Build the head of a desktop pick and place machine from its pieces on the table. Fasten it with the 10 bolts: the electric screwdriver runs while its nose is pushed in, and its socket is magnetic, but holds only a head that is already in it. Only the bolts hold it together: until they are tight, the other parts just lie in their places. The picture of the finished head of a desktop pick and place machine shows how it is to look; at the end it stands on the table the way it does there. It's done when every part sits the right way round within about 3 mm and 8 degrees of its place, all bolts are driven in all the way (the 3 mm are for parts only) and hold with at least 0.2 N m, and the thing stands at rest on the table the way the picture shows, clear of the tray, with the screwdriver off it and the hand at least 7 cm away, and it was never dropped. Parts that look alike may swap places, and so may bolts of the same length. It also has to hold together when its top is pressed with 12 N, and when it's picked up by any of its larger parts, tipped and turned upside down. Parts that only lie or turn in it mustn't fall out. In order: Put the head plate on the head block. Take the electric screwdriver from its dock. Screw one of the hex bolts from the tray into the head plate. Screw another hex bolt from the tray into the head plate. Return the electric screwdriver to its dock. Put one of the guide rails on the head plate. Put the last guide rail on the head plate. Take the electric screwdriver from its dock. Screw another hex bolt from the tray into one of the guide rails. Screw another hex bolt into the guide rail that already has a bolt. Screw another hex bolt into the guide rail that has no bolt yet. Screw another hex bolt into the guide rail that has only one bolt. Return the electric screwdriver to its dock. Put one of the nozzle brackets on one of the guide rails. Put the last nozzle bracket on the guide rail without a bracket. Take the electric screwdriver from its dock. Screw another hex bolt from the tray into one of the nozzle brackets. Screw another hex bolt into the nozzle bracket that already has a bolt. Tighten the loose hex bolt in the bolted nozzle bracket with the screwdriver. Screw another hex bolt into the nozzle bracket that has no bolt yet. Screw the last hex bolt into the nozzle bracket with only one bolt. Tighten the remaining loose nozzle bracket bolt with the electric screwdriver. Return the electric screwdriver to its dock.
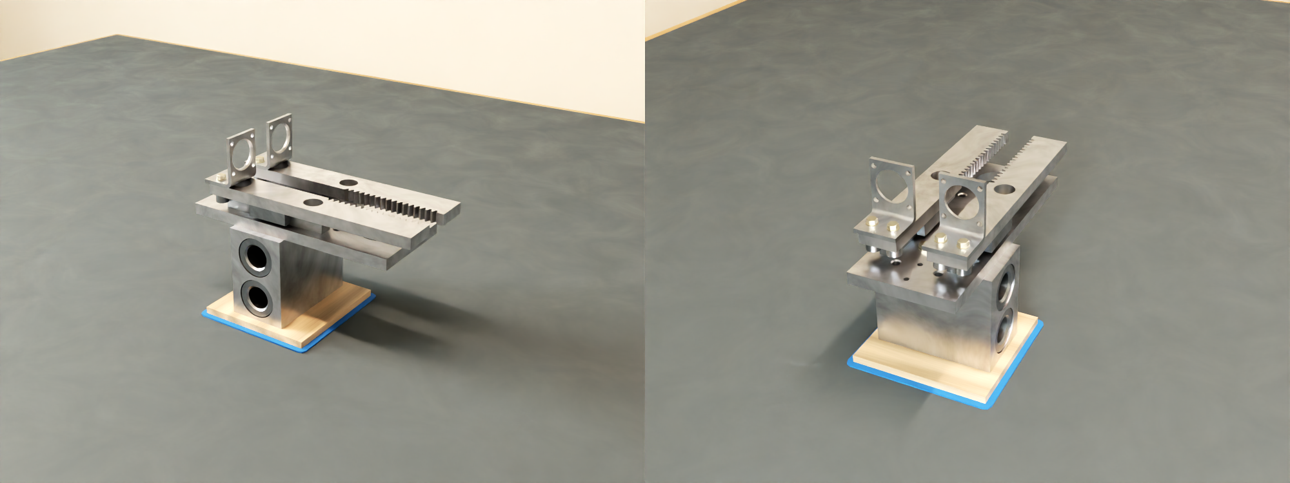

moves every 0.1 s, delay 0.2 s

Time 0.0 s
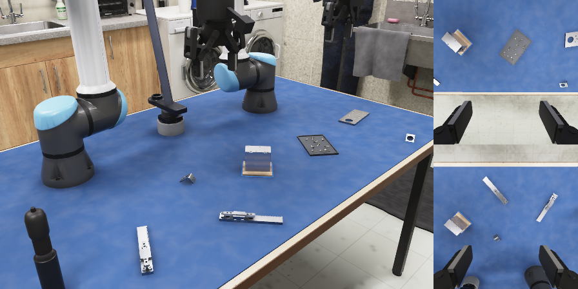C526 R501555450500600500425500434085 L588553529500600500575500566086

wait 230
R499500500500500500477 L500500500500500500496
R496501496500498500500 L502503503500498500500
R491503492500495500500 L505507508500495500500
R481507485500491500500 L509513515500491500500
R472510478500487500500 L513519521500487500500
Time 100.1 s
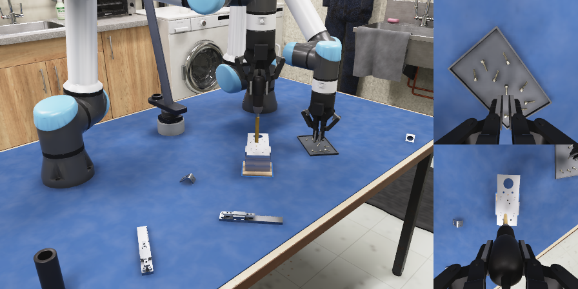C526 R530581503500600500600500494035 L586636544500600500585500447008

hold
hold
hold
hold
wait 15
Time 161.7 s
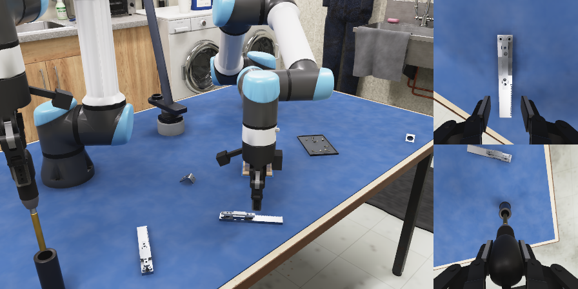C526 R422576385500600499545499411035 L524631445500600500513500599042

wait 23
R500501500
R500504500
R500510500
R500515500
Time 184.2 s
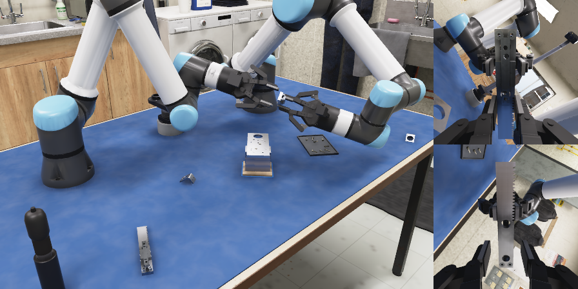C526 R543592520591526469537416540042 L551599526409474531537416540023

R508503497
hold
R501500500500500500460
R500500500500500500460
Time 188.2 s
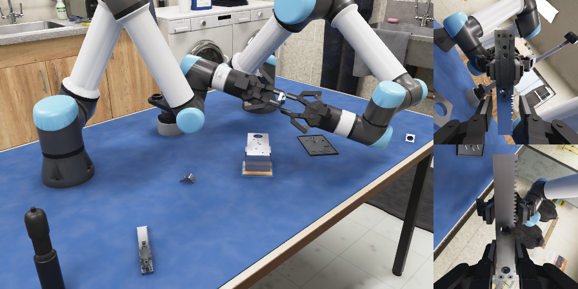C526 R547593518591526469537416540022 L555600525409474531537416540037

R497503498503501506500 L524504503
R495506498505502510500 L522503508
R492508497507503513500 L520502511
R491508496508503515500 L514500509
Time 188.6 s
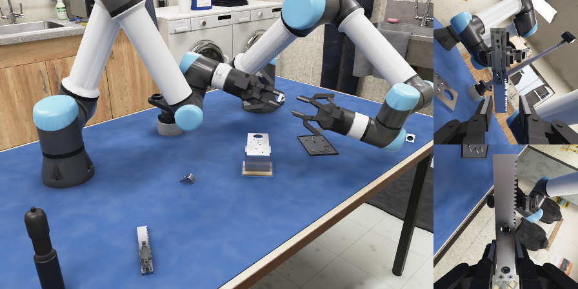C526 R546595518588534468545418536022 L565602526408474531537416540037

R490508496508503517500 L508500506
R490508496508504517500 L503500504
R489508496508504517500
R490508496508503516500
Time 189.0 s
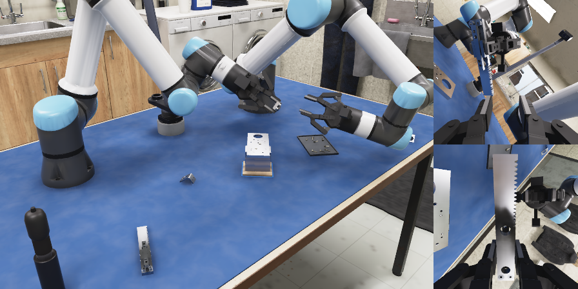C526 R542599516576557469564427524022 L569602530408474531537416540037

R490508496509503516500
R490507496509503516500
R490507496508503516500
R489508496508504517500
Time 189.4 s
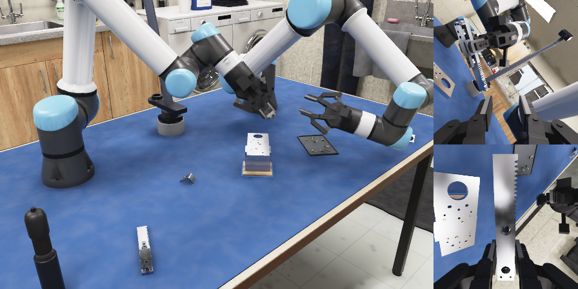C526 R538603514559577475581442512022 L569602530409474531537416540037

R489508497508504517500
R490507497508503516500
R490507496508503516500
R490507496508503516500
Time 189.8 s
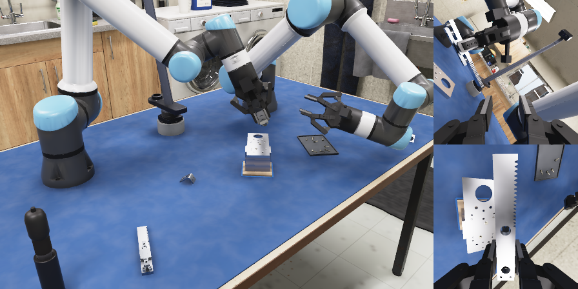C526 R533607512537591482593463502022 L569602529409474531537416540037

R491507496508503516500
R491508497508503515500
R491508497508503514500
R493510497506503512500
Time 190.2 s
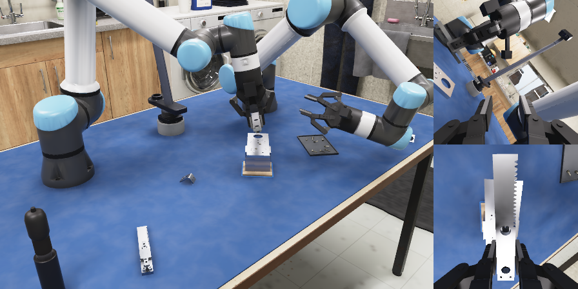C526 R529610511514599493599486494022 L569602529409474531537416540037

R495511498504502509500
R497512499502501505500
R499511499
R500509500
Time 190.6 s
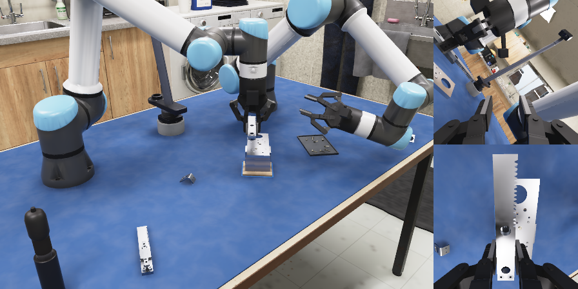C526 R526615510500600499600500491022 L569602529409474531537416540037

R500506500
hold
hold
hold
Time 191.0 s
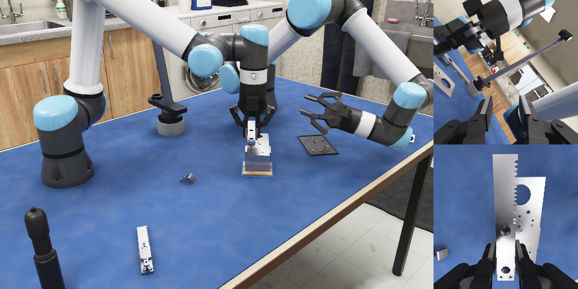C526 R526618510500600499600500491022 L569602530409474531537416540037

hold
R500500500
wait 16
R501502500
R501503500500501500500
R500504500
R500504500
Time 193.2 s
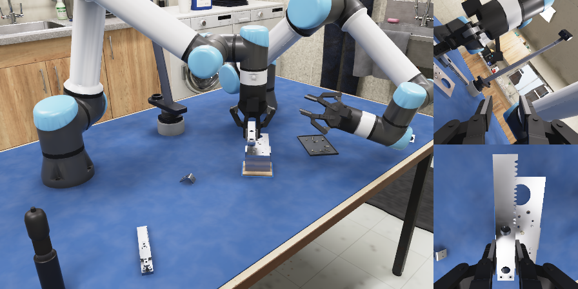C526 R526619510500600499599500490022 L569602529409474531537416540037

R500505500
R500506500
R500506500
R500504500
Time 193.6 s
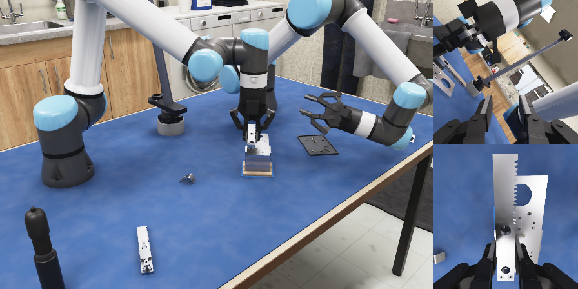C526 R526621510500600499599500490022 L569602530409474531537416540037

R500503500
hold
R500502500
hold
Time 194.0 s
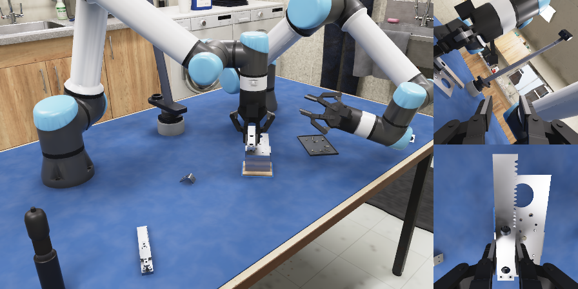C526 R526622510500600499599500490022 L569602530409474531537416540037

hold
hold
hold
hold
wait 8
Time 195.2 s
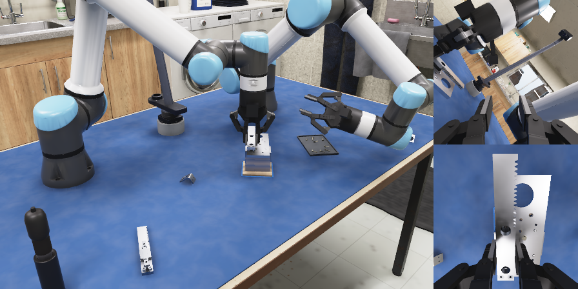C526 R526622510500600499599500490022 L569602530409474531537416540037

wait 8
R500502500500500500514
R500502500500500500505
hold
hold
hold
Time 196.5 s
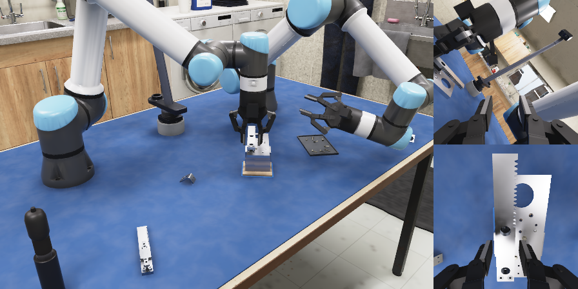C526 R527622510500600499600500490026 L569602530409474531537416540037

hold
hold
hold
hold
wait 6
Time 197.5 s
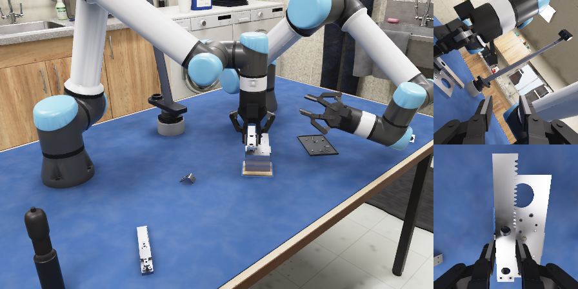C526 R526623510500600499599500490027 L569602529409474531537416540037

hold
hold
hold
hold
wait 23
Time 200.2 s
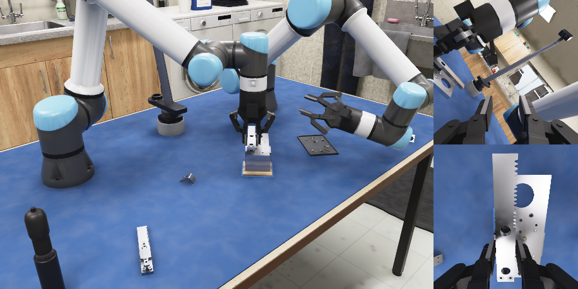C526 R526623510500600499599500490027 L569602529409474531537416540037

hold
hold
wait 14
R500500500
R500498500
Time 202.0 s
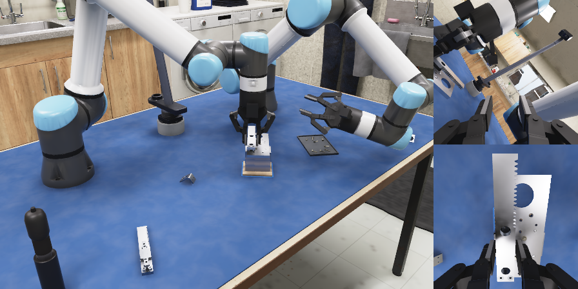C526 R526623510500600499599500490027 L569602530409474531537416540037

R500494500
R499489499
R497486496500500500515
R492485488500499500500
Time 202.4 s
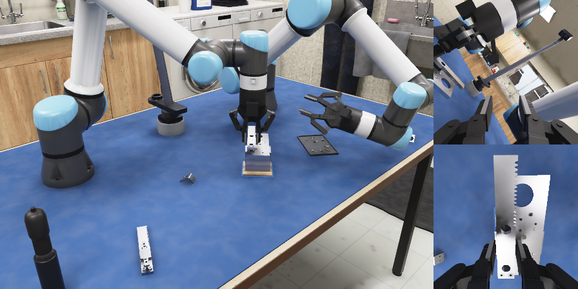C526 R526620510500600499599500490027 L569602529409474531537416540037

R485488480500498500500
R477491471500497500500
R472494464500496500500
R471496462500495500500
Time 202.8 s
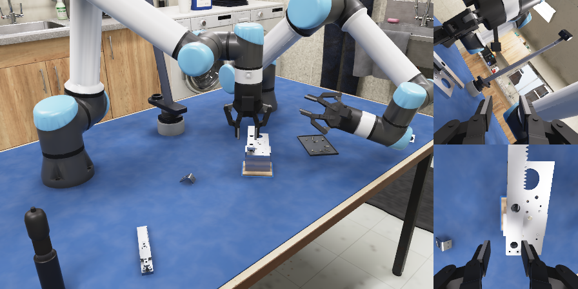C526 R520615501500600499600500493042 L569602530409474531537416540037

R470499461500495501500
R469501460499496501500
R470503461499496501500
R469503460499496501500
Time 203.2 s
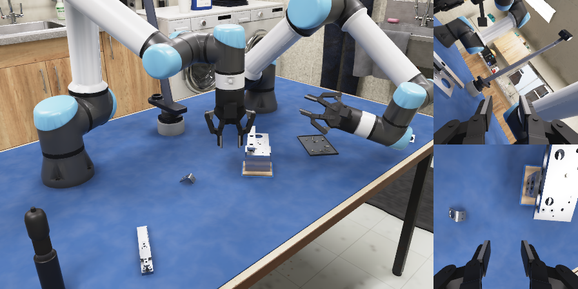C526 R506614484501600500600499500042 L569602530409474531537416540037

R469504459500495501500
R469505460500495500500
R468505459499496500500
R468505459499496501500
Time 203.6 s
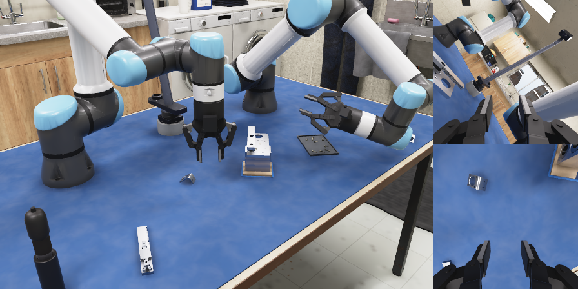C526 R493616466501600500600499507042 L569602529409474531537416540037

R469505459499495501500
R470506460499496501500
R470507461499496501500
R470510462499496501500
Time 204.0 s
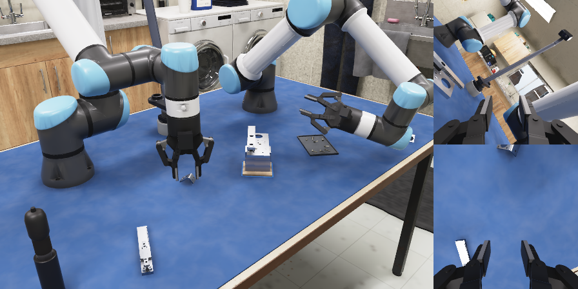C526 R479618449501600500599499513042 L569602530408474531537416540037

R471512461499496501500
R471513461499495501500
R472513465500496501500
R477514471499497500500
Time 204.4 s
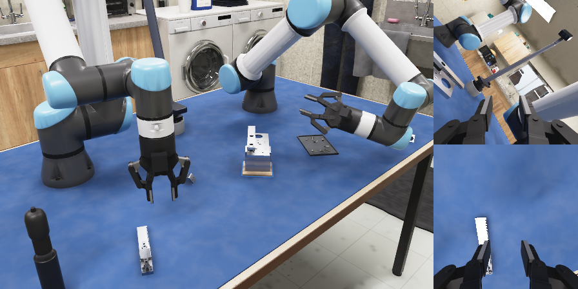C526 R466623432500600500598500520042 L569602530408474531537416540037

R484514480499498500500
R492512490
R498511496499499501500
R500508499
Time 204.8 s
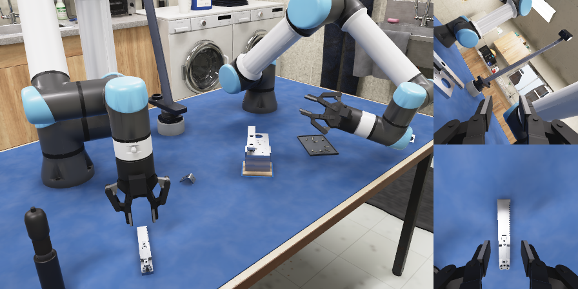C526 R458629423501600500597499523042 L569602530408474531537416540037

R500505499
hold
hold
hold
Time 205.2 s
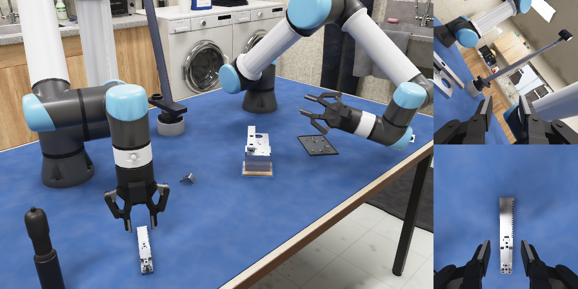C526 R458631422500600499597500524042 L569602529409474531537416540037

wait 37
R500501500
R500504500
R501507500
R501511500501500500500
R501513500
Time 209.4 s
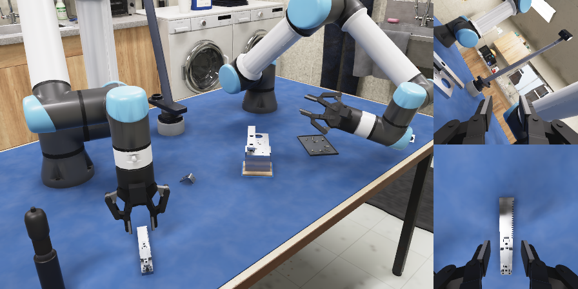C526 R459633422500600499597500524042 L569602530409474531537416540037

R500515500
R500515500
R500513500
R500509500
